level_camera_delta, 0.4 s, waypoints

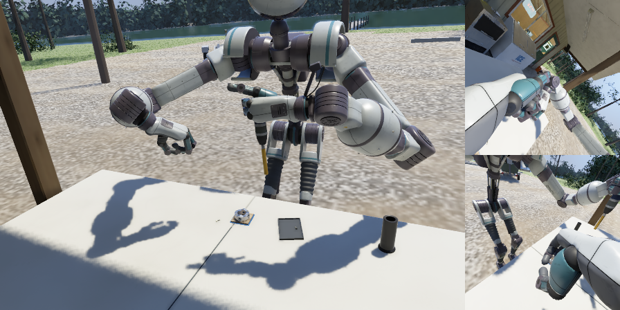R -219 430 1041, 0 95 32, 100 1 -4, 0, tips 25 44 134, 27 72 135, 9 55 93. L 19 235 920, -49 11 87, 87 -8 50, 0, tips 84 -118 98, 32 -44 78, 7 -44 74. Base. Camera 675, -3 39 92, 100 8 0

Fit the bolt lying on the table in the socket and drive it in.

R549492517496447500500t500500500i500500500m500500500 L545448438508501504500t499499500i501495495m500495495 B500500500
